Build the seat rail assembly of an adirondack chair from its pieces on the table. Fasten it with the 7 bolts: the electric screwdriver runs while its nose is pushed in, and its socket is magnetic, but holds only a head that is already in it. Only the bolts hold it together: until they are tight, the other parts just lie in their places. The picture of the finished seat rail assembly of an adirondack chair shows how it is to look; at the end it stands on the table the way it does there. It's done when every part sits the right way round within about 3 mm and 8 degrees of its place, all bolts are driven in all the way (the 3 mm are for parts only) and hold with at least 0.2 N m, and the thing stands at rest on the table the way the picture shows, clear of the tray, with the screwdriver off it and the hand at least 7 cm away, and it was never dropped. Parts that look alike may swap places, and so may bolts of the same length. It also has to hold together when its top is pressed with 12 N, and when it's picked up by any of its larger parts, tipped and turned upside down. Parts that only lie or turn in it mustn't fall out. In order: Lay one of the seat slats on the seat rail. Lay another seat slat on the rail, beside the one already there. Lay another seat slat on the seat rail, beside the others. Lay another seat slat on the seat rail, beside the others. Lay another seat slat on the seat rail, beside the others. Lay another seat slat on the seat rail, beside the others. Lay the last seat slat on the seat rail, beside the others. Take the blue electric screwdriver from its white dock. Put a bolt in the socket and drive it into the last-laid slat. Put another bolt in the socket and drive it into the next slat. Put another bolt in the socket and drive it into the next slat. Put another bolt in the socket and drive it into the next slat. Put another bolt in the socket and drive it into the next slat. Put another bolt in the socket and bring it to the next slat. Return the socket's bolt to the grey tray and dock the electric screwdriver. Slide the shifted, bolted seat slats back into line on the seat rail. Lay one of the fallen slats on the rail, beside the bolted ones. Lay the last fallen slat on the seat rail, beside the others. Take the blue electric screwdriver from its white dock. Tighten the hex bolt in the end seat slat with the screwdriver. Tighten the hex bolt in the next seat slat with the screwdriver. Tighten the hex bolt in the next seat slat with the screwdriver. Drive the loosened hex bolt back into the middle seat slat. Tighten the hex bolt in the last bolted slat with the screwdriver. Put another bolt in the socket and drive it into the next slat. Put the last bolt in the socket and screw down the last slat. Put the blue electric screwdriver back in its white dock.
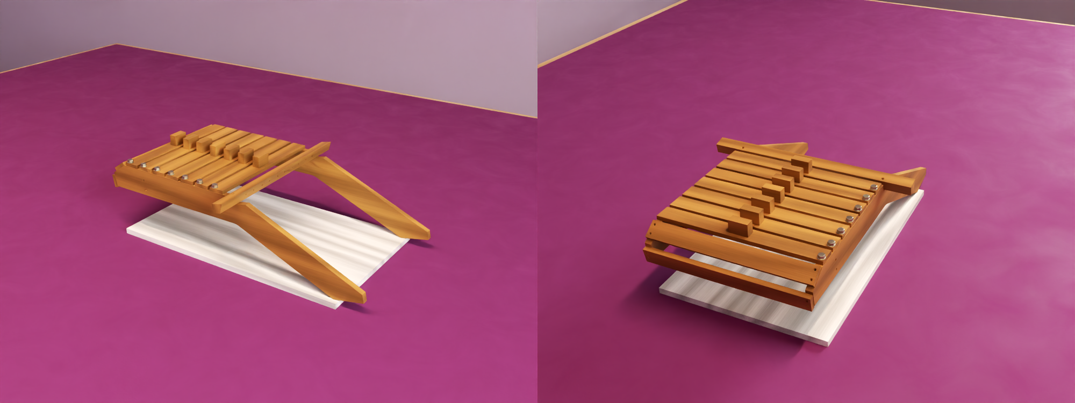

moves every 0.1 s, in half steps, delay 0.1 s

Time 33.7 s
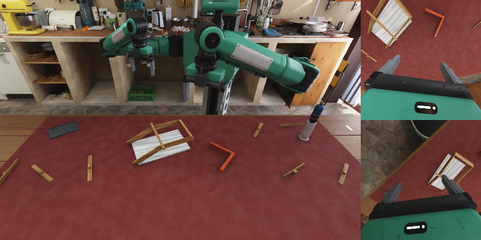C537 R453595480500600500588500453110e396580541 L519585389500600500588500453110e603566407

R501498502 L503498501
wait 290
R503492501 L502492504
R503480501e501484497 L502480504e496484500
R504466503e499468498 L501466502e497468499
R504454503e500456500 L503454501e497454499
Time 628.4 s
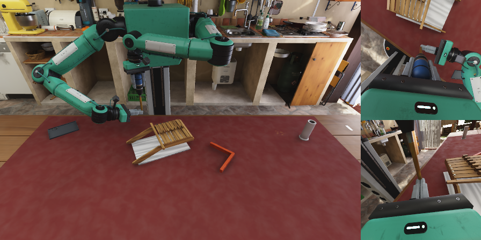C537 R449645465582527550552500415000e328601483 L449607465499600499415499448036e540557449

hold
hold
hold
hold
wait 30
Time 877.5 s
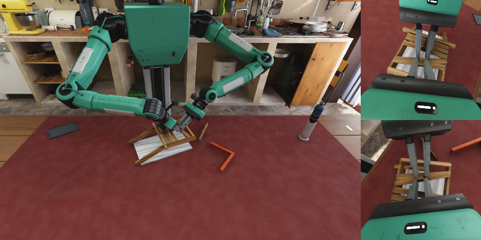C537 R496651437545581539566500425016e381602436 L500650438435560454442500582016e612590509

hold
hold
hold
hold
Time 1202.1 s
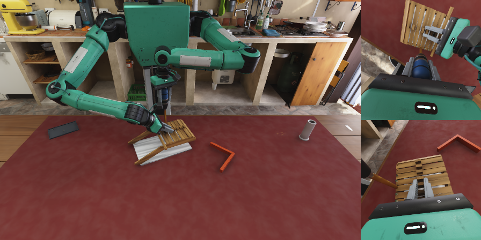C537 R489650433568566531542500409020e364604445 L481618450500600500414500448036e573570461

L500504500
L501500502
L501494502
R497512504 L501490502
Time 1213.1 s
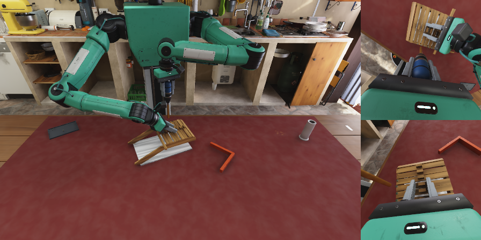C537 R493650436568567531542500409029e367606444 L485612453499600500414499448036e577566462

L505510496
L504506498
L501504502
hold
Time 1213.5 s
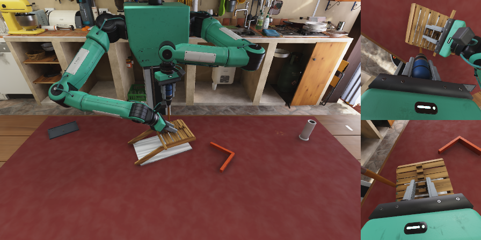C537 R493650435568567531542500409029e367606444 L486614451499600500415499448036e578567462

L500500504
L501498502
hold
L501496502
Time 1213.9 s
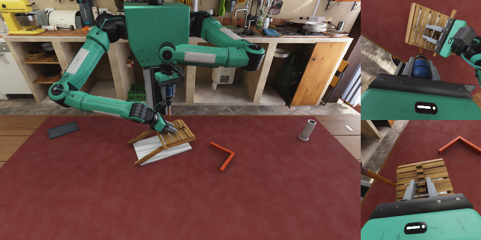C537 R493650435568567531542500409029e367606444 L486615451499600500414499448036e578568462

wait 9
R500504504
R500504504501500502490
R499504503
hold
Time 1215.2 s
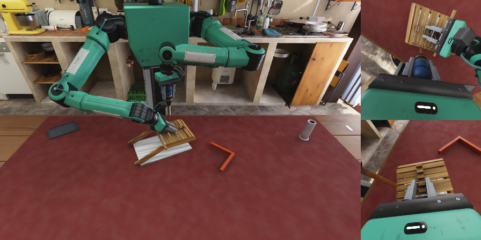C537 R493650436568567531541501409020e367606444 L486615451499600500414499448036e578568462

hold
R499504503498500501480
hold
hold
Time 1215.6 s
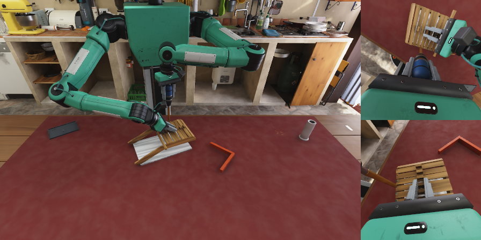C537 R493650435568567531542500409016e367606444 L486615451499600500414499448036e578568462

hold
hold
hold
hold
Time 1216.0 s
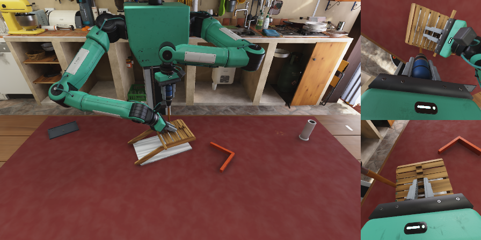C537 R493650435568567531542500409016e367606444 L486615451499600500414499448036e578568462

R499506503 L499498503
R499508503
R499510503 L499502503
R502512504 L501504502
L501504502
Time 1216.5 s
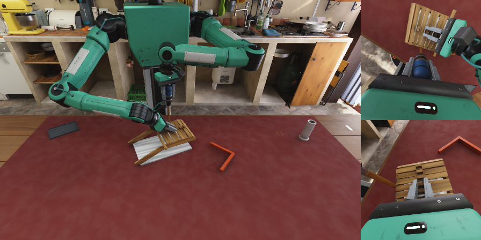C537 R493650435568566531542500409016e367606444 L486615452499600500414499448036e578568462

L501504502
L501506502
L503508501
L503510501
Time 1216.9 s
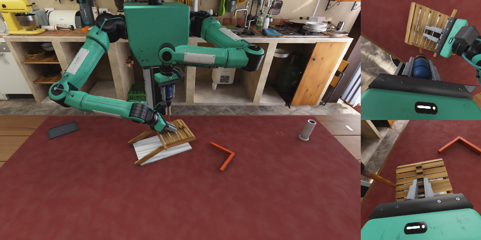C537 R493650435568566531542500409016e367606444 L486616452499600500414500448036e578569463

L503510501
hold
L503506501
hold
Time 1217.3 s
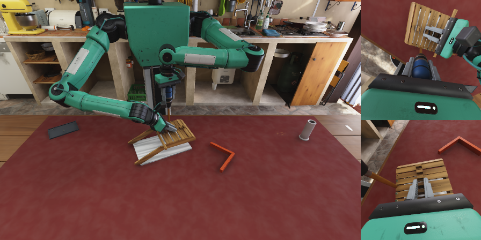C537 R493650435568566531542500409016e367606444 L486617452499600500415499448036e578569463

hold
hold
L503506501
L501506502
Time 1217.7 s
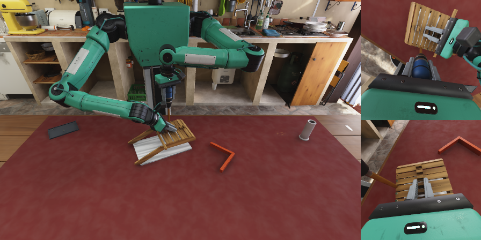C537 R493650435568566531542500409016e367606444 L486617452499600500415499448036e578569463

L501506502
hold
L503506501
hold
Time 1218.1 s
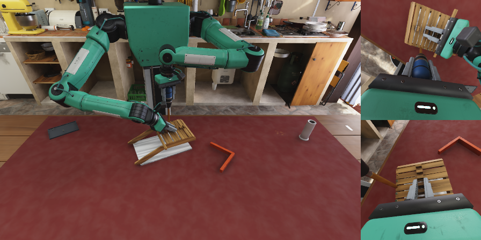C537 R493650435568566531542500409016e367606444 L486617452499600500415499448036e578569463

hold
L501506502
L501508502
hold
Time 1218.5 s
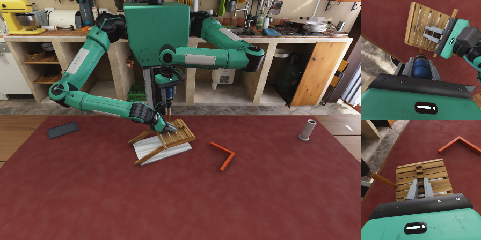C537 R493650435568566531542500409016e367606444 L486618452499600500415499448036e578569463

hold
L502506504
hold
hold
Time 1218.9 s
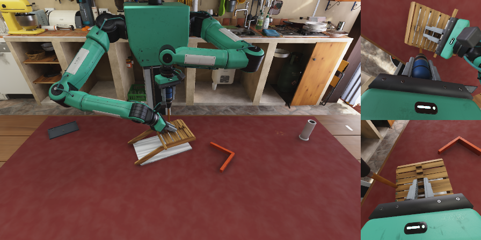C537 R493650435568566531542500409016e367606444 L486618452499600500415499448036e578570463

L501508502
hold
hold
hold
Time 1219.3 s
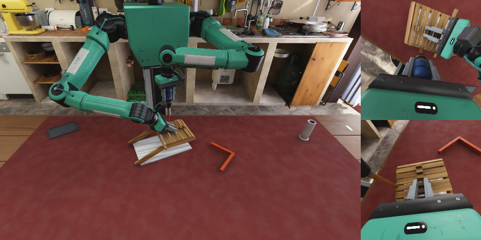C537 R493650435568566531542500409016e367606444 L486618452499600500415499448036e578570463

L501508502
hold
L503508501
hold
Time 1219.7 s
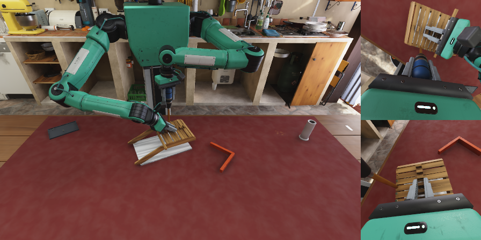C537 R493650435568566531542500409016e367606444 L486618452499600500415499448036e578570463

L501508502
hold
L501510502
hold
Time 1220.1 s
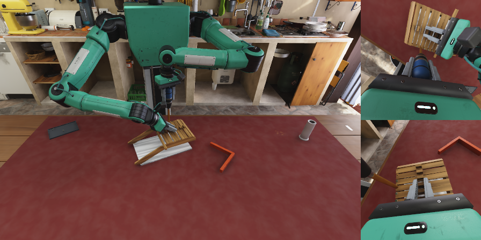C537 R493650435568566531542500409016e367606444 L486618452499600500415500448036e578570463

hold
hold
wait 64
R500514504501500502515
R500514504501500502514 L501508502
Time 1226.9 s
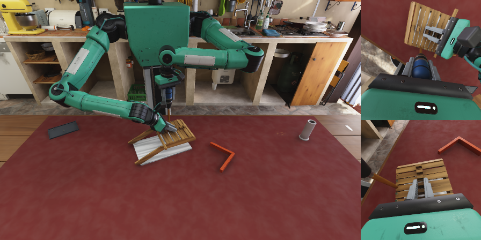C537 R494650435568566531541500409030e367606444 L486618452499600500415499448036e578570463

L503506501
L501502502
R499512503 L500496500
L500492500
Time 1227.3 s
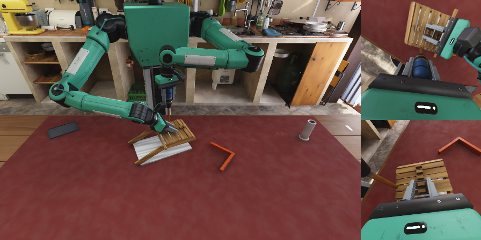C537 R494650435568566531541500409030e367606445 L486617451499600500415500448036e578569463

L501488502
R499510503 L501482502
L502472504
L503468507
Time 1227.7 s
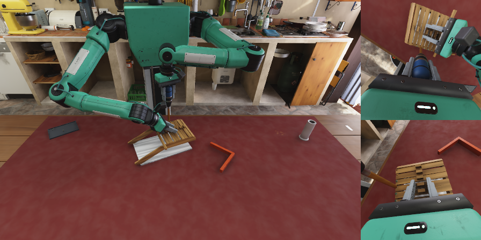C537 R494650435568566531541500409030e367606444 L486614451499600500414499448036e578568462

R499508503 L507466510
R499504503 L511470513
R500496504 L512478516
R497484504 L512492516
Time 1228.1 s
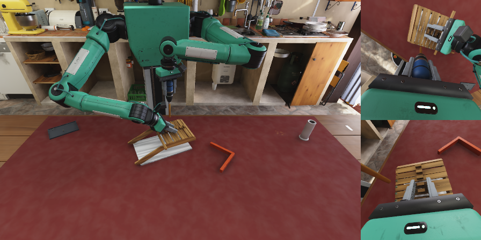C537 R493650435568566531541501409030e367606444 L488609454499600500414499448036e580565463

R496470502 L510504515
R498462501 L505508511
R504462505 L500506504
R512476507
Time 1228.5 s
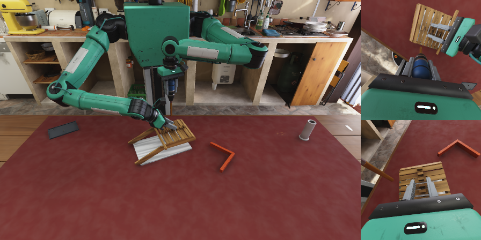C537 R493643435568567531541501409030e367603443 L489610455499600500414499448036e581566464

R518494509 L499502503
R519512511
R518524514
R511530510 L501498502
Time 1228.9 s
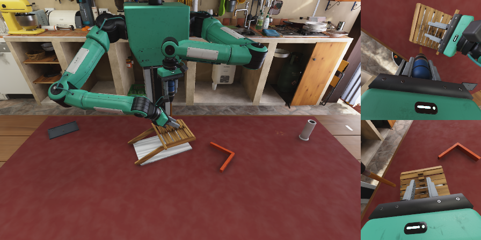C537 R497645437567567532542501409030e370605442 L489611455499600500414499448036e581566464

R504530505
R502524504
R499518503
R501510502
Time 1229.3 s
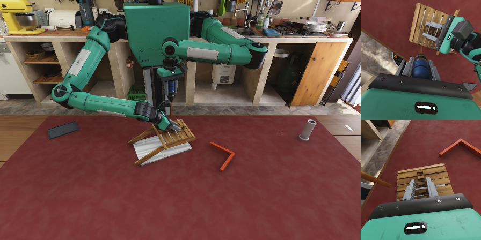C537 R498650438568567532542501409030e371607443 L489611455499600500414499448036e581566464

hold
R501506502
hold
hold
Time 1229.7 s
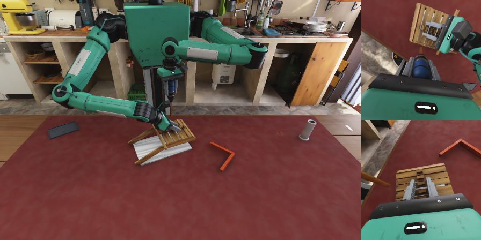C537 R498650437568566531542500409030e371607444 L489611455499600500414499448036e581566464

hold
R499506503499500503500
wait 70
L501498502
L503502501
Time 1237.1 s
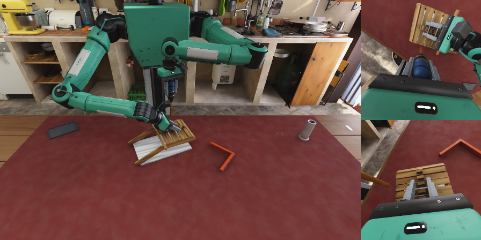C537 R498650437568567531542500409030e371607443 L489611455499600500414499448036e581566464

L505508497
L508512494
L507512492
L504512494
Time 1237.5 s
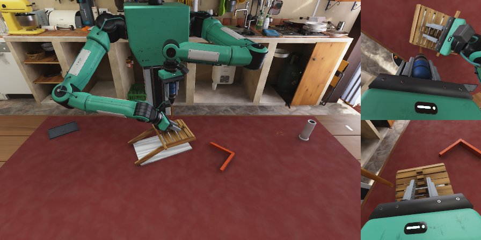C537 R498650437568567531542500409030e371607443 L490614454499600500414500448036e582568465

L501508497
L501504502
hold
hold
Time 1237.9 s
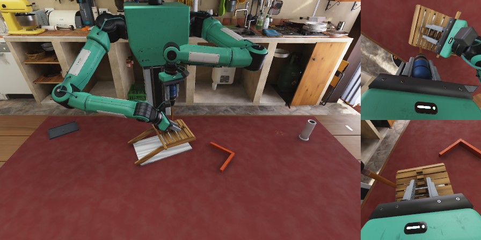C537 R498650437568567531542500409030e371607443 L490616454499600500414499448036e582569465

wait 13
R501506502501500502489
hold
hold
hold
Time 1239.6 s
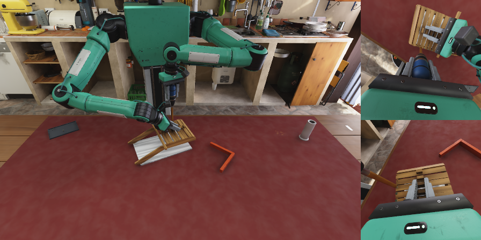C537 R498650437568566532542501409020e371607443 L490615454499600500414499448036e582569465

R499506503499500503480
hold
hold
hold
